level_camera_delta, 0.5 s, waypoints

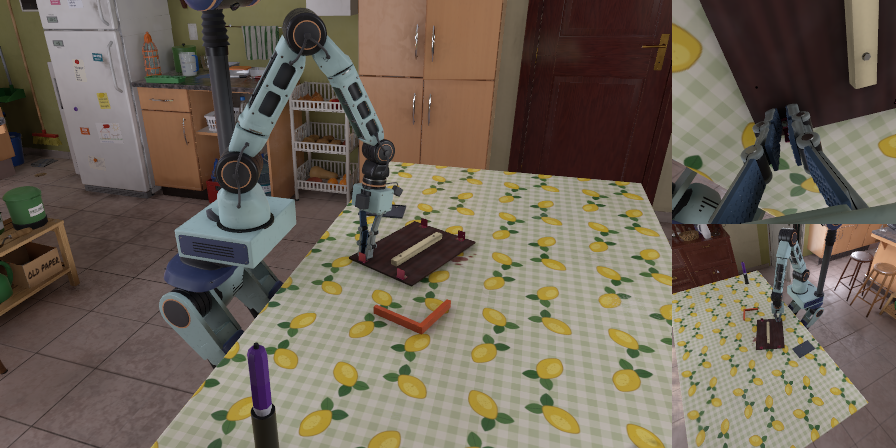R 65 692 1267, -12 98 -13, 72 0 -69, 10. Base. Camera 726, -1 43 90, 100 3 0

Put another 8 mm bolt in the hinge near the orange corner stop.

R509475510501500498500 B500500500
